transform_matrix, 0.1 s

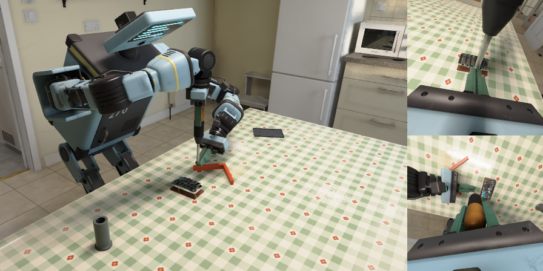R 492 -19 1010, -1 0 -100, 49 -87 0, 34. L 491 -7 840, 6 -88 -47, -100 -6 0, 2. Base. Camera 1109 -866 1429, -52 74 -41, 81 59 3
right matrix: 0.869 0.495 -0.006 0.492 0.495 -0.869 -0.004 -0.019 -0.007 0.000 -1.000 1.010; gripper: 0.034
left matrix: 0.030 -0.998 0.057 0.491 -0.469 -0.064 -0.881 -0.007 0.883 -0.001 -0.470 0.840; gripper: 0.002
base: 0.000 0.000 0.000

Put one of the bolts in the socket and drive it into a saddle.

right matrix: 0.869 0.495 -0.006 0.492 0.495 -0.869 -0.004 -0.019 -0.007 0.000 -1.000 1.011; gripper: 0.000
left matrix: 0.030 -0.998 0.057 0.491 -0.469 -0.064 -0.881 -0.007 0.883 -0.001 -0.470 0.842; gripper: 0.000
